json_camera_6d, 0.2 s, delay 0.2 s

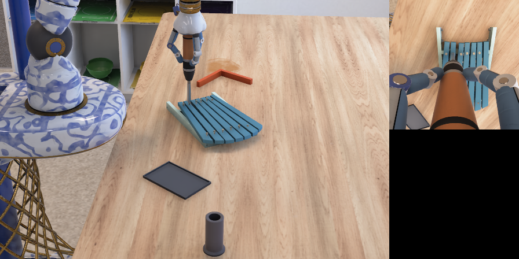R -14 -203 1864, -1 85 53, 100 5 -6, 29, tips 0 -25 146, 19 11 145, -18 10 144. Base. Camera 903, 0 -88 -48
{"arm": {"position": [-0.014, -0.203, 1.864], "rotation": [0.078, -0.527, 0.846, 0.997, 0.049, -0.062], "gripper": 0.029, "thumb": [0.000, -0.025, 0.146], "index": [0.019, 0.011, 0.145], "middle": [-0.018, 0.010, 0.144]}, "base": [0.000, 0.000, 0.000]}

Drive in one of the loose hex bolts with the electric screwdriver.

{"arm": {"position": [-0.014, -0.204, 1.863], "rotation": [0.078, -0.527, 0.846, 0.997, 0.049, -0.061], "gripper": 0.014, "thumb": [0.001, -0.002, 0.135], "index": [-0.004, -0.007, 0.129], "middle": [-0.001, -0.002, 0.133]}, "base": [0.000, 0.000, 0.000]}
